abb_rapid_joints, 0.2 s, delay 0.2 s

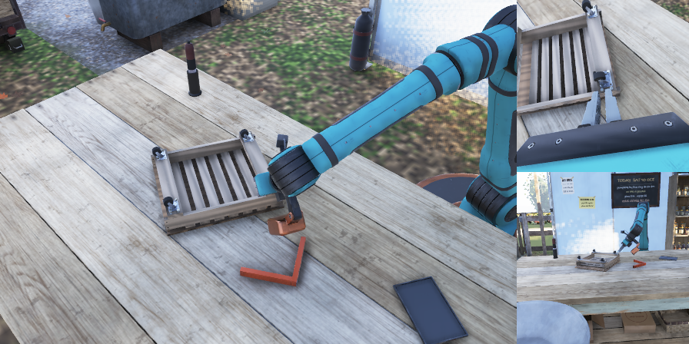R joints 21 15 97 -39 78 -71, 668 -384 103, -31 -54 -78, -88 48 2, 10. Base. Camera 1258 153 889, -52 -52 -68, -69 72 -1
MoveAbsJ [21.3,14.9,96.9,-39.2,78.0,-71.2], vmax, fine, tool0;
g_MoveTo 10.2;
Set_base [0.0,0.0,0.0];

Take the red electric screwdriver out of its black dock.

MoveAbsJ [21.3,14.2,94.6,-38.9,80.2,-73.1], vmax, fine, tool0;
Set_base [0.0,0.2,0.0];
